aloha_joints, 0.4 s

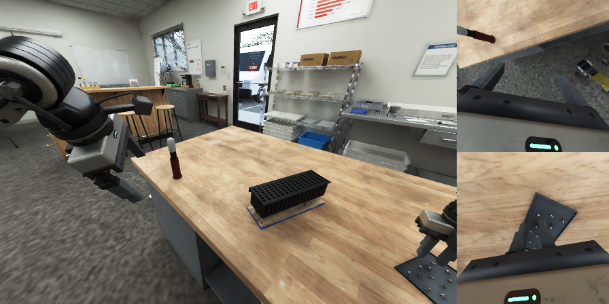R joints 75 58 -82 63 -94 84 29, 497 -456 38, -4 2 -100, -40 -92 0, 25. L joints 98 77 -61 134 -83 102 -2, 347 281 289, 42 0 -91, -78 -51 -36, 108. Torso joints 335. Base. Camera 129 22 478, 87 22 -45, 24 -97 0
[1.716, 1.337, -1.056, 2.344, -1.452, 1.780, -0.028, 0.98, 1.314, 1.015, -1.438, 1.108, -1.638, 1.471, 0.501, 0.23, 0.335, 0.000, 0.000, 0.000]

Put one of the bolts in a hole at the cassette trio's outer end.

[1.717, 1.336, -1.056, 2.344, -1.452, 1.781, -0.028, 0.98, 1.307, 1.021, -1.436, 1.113, -1.637, 1.457, 0.499, 0.22, 0.335, 0.000, 0.000, 0.000]
